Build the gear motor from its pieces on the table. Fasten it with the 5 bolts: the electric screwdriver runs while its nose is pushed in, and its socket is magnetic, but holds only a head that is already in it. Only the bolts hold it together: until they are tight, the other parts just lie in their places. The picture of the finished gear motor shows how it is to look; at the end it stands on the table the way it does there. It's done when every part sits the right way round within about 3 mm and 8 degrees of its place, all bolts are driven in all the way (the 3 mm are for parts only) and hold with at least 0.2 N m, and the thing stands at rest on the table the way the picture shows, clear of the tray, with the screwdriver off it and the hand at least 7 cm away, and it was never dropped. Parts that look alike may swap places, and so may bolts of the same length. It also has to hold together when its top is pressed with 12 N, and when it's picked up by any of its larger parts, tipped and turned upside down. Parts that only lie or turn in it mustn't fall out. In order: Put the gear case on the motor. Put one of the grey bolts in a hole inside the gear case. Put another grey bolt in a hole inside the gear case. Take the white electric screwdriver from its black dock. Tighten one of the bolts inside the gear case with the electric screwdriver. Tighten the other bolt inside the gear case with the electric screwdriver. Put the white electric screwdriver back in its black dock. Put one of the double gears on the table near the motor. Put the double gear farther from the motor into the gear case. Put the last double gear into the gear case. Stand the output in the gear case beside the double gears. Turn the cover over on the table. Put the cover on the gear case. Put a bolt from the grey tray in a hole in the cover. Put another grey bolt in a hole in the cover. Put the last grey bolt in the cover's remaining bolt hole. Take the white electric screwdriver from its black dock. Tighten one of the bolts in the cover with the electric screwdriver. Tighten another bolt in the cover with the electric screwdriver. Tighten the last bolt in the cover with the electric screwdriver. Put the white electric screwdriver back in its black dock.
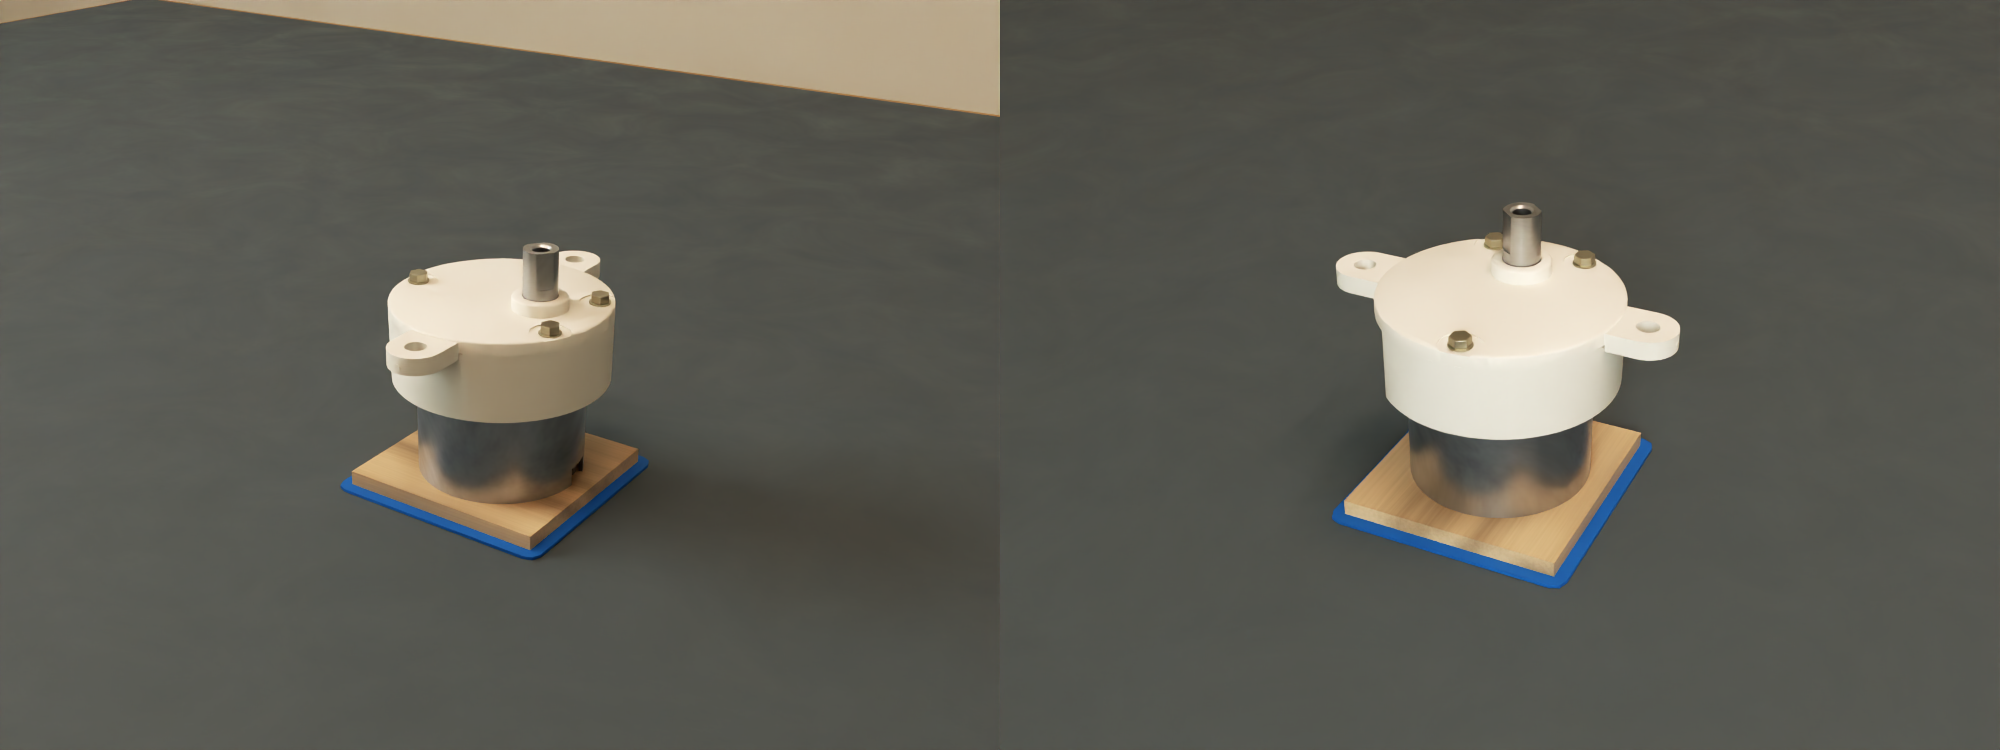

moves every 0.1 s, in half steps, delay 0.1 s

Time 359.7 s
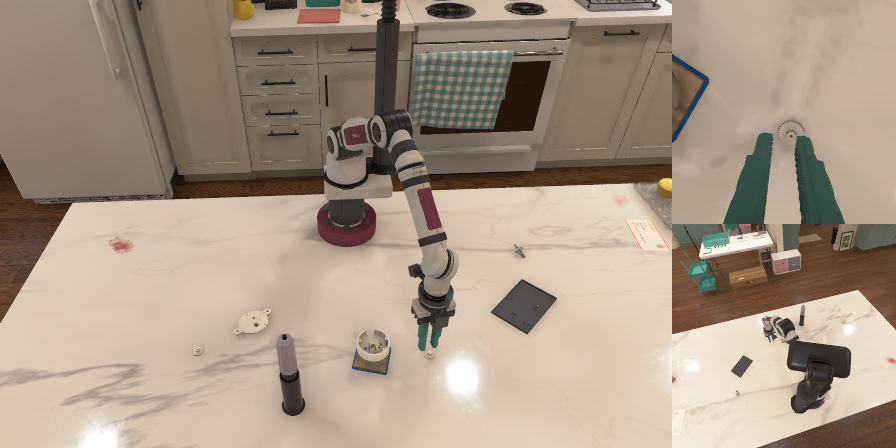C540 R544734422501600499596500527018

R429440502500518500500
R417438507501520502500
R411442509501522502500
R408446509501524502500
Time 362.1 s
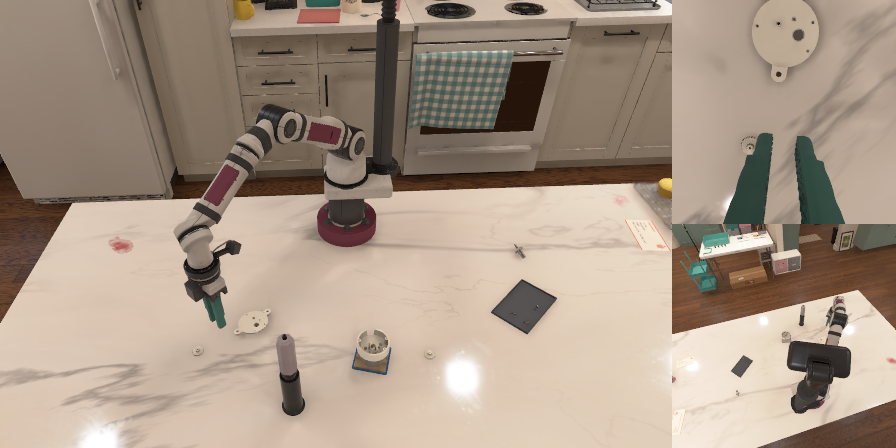C540 R428721429501600500571499430018

R434552505500514503500
R453538503498510501500
R474522501
R489510499
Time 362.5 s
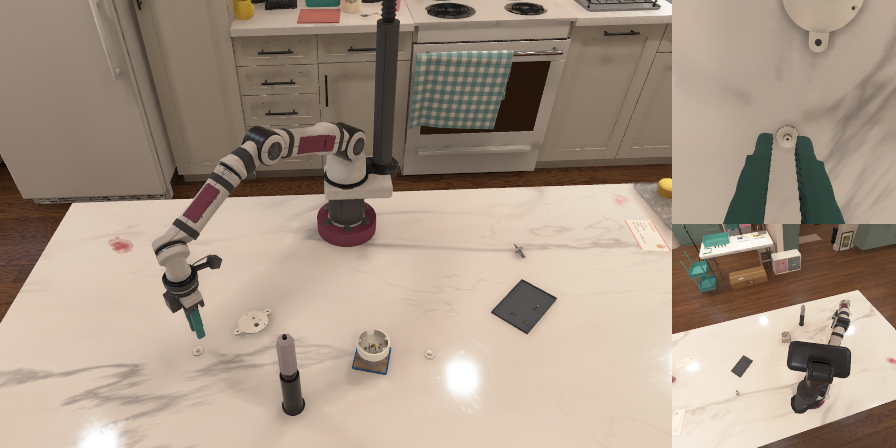C540 R416730430501600500564499423018

hold
hold
hold
hold
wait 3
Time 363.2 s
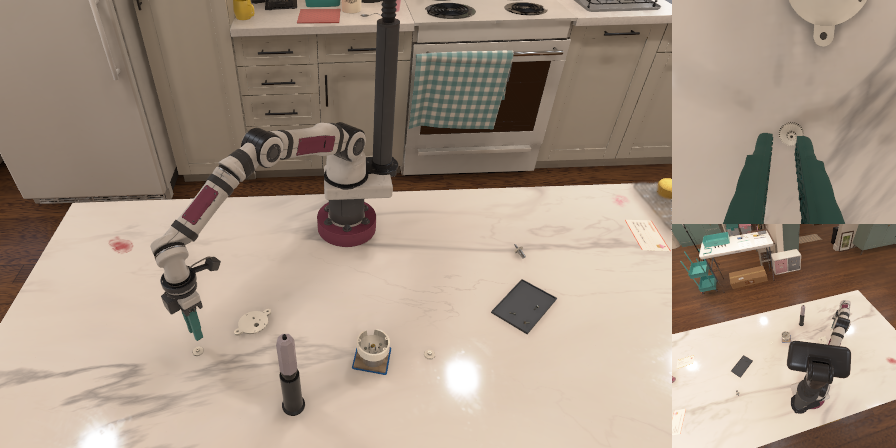C540 R415731430500600499564499423018

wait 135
R500504497500496500503
R499520490500482500500
R500536484500468500500
R500540484498468501496
R500536487498476501500
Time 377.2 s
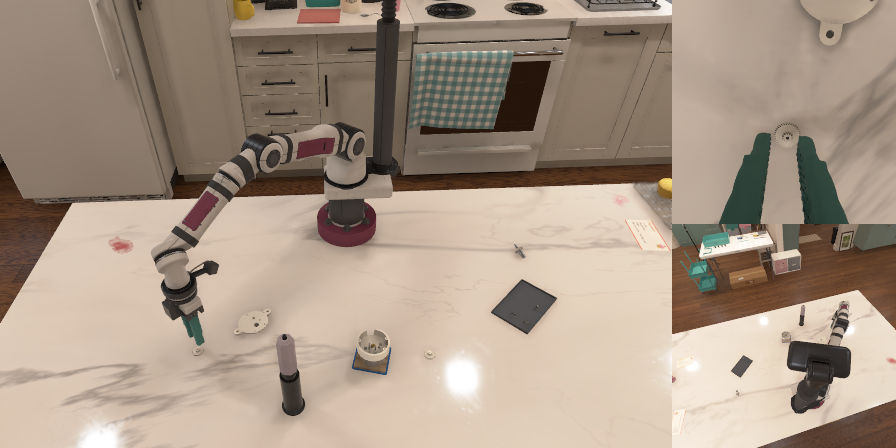C540 R416734428501600500573499431021

R498530491498486501500
R499522496500492500500
R499512498
R500504500500500500494
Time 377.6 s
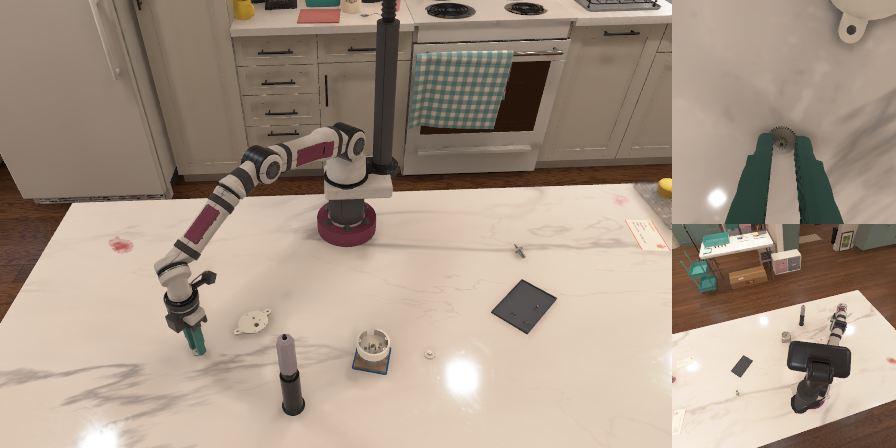C540 R415741426500600499581499441016

hold
hold
R500502500
hold
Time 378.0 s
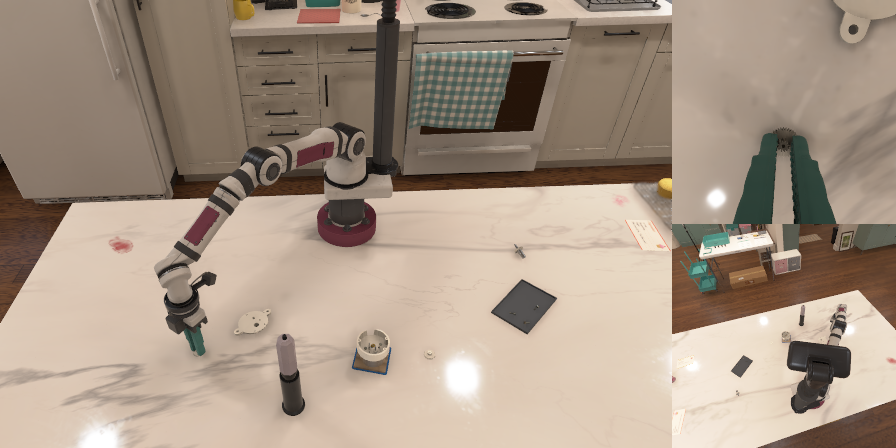C540 R415741426500600499581499441010

R497504500
R497504500
hold
R498504501500500503489
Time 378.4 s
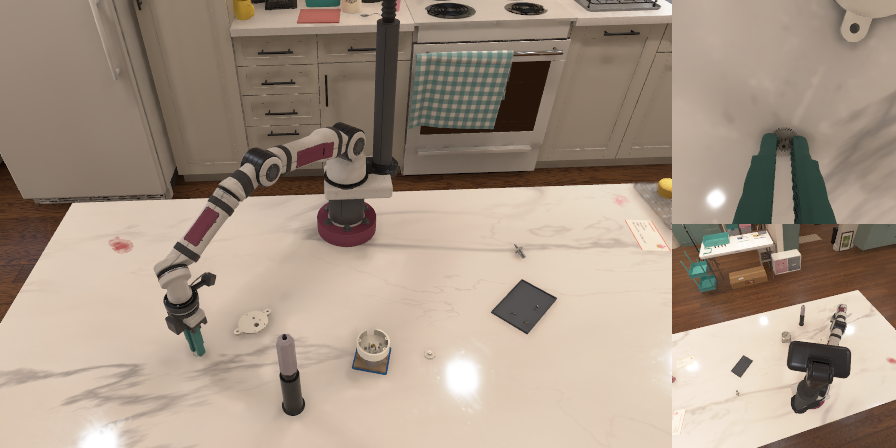C540 R415741426501600499581499441011

hold
R498504501500500500500
hold
hold
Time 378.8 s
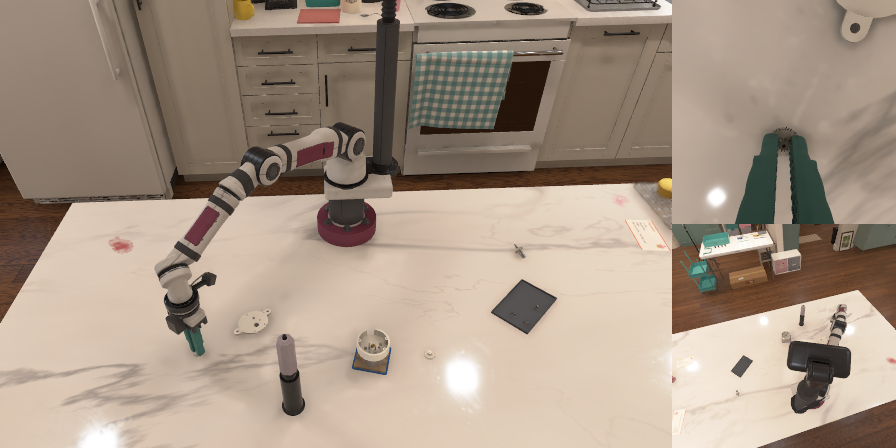C540 R415741426500600499581499441009

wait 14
R498500501
R498490501
R507470502499500498500
R523450502495498497500
R541432499492496494500
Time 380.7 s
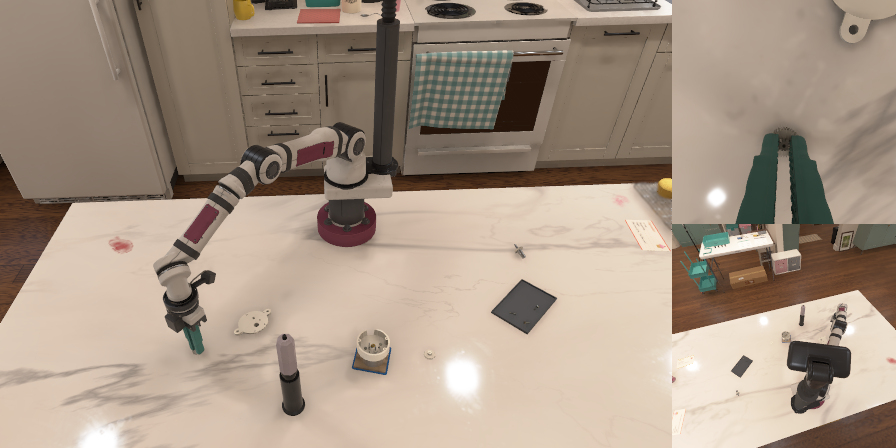C540 R416739426500600499581499441009

R557424499491496492500
R568420500488496489500
R575420503488496486500
R577418501487494485500
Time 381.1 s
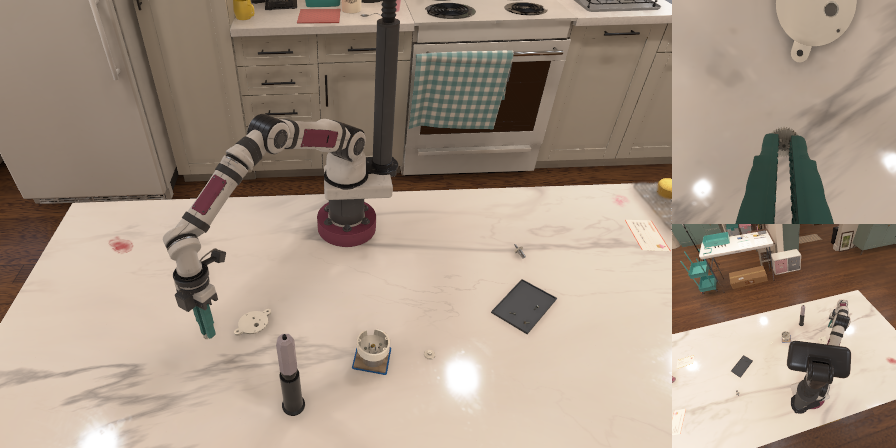C540 R426724426504600491582491443008

R577420501487492485500
R578422500487492485500
R582422502487492485500
R584422500487492482500
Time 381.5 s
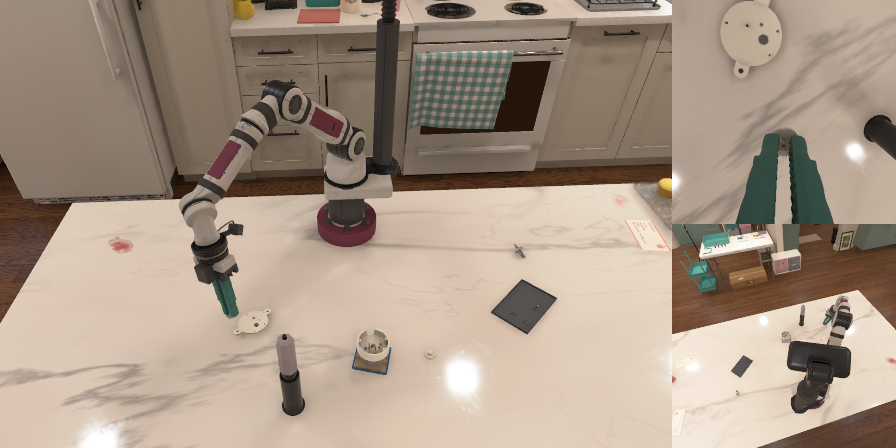C540 R441708427514597482583479448008

R582422499487490482500
R582424499487490482500
R582424499487490482500
R581424500489490481500
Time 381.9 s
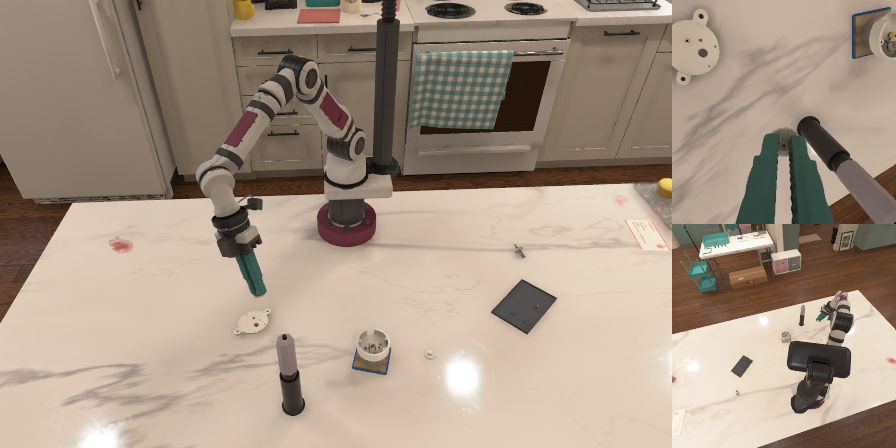C540 R458693427525593474583466456008

R582426499490488482500
R584424500490486482500
R586424504489486481500
R588422505489486481500
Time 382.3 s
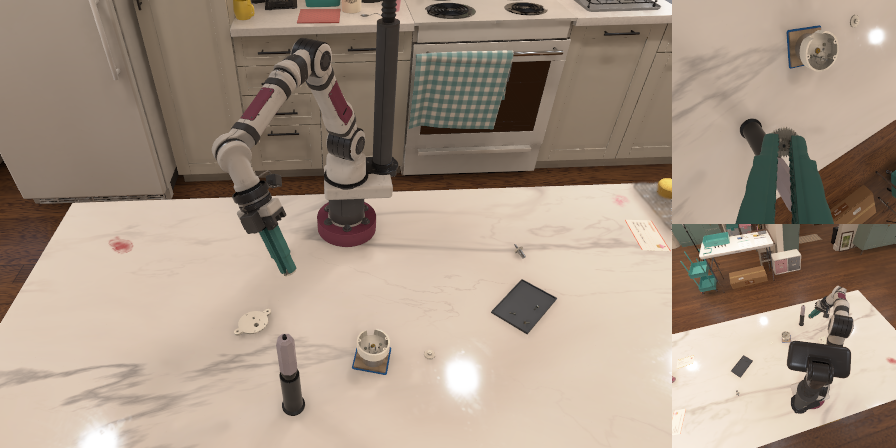C540 R474677427537588470581454465008

R587422501491486479500
R585420502492486478500
R585418505492486478500
R583418506492486478500
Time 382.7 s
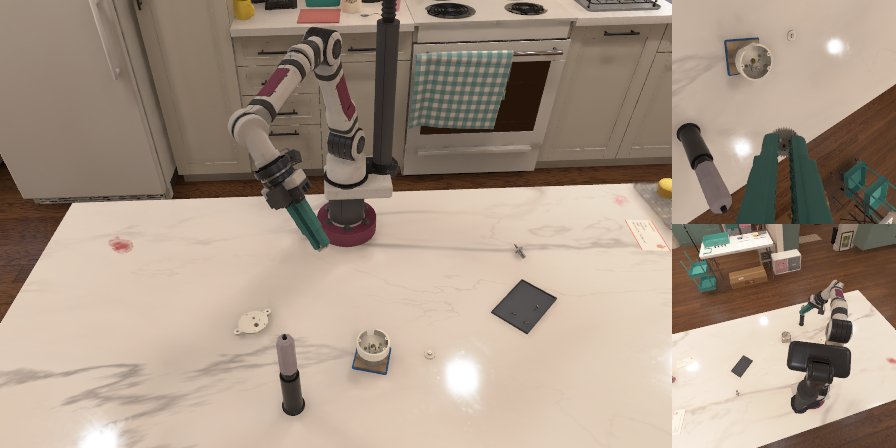C540 R491662428550580468577442475008

R582420505493484480500
R582420505495484478500
R585424508495484478500
R589426509494484477500
